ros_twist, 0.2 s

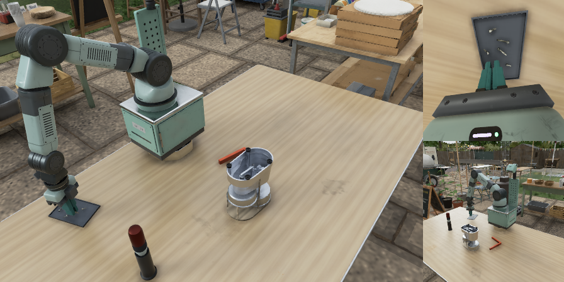R 21 -469 37, 0 0 -100, -44 90 0, 6. Camera 862 -647 848, -54 57 -62, 75 66 -5

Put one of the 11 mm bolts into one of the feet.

twist: {linear: {x: 0.070, y: 0.029, z: 0.174}, angular: {x: 0.27, y: 0.01, z: -0.39}}
gripper: {position: 0.000}
